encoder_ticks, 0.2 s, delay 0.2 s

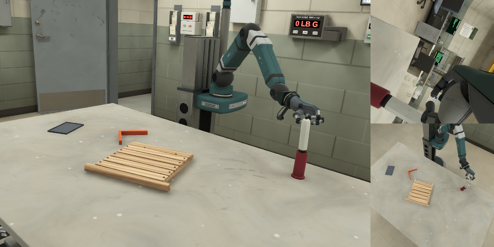R joints 32 38 97 -34 -75, 670 -418 185, 33 -89 -31, 94 31 10, 3, tips 17 34 106, 18 61 107, 6 44 74. Torso joints 508. Base. Camera 977 -1580 501, -57 77 -29, 79 60 6
2415,2477,3155,1656,1199,3,17,34,106,18,61,107,6,44,74,508,0,0,2048

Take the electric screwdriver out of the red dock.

2415,2476,3156,1656,1200,0,59,63,101,20,73,106,5,58,96,508,0,0,2048
